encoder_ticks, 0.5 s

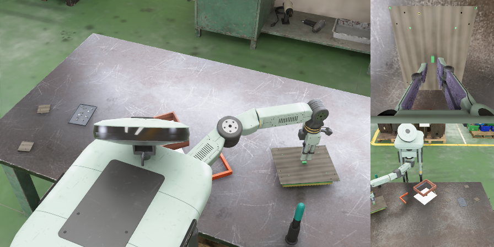R joints 14 103 103 44 72 91 7, 789 -398 110, 0 0 -100, -89 -45 0, 22. Torso joints 613. Base. Camera -524 -422 1448, 66 29 -69, 39 -92 -1
2205,3215,3218,2546,2870,3078,2130,22,613,0,0,2048

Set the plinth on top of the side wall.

2209,3196,3224,2545,2878,3060,2128,23,613,0,0,2048
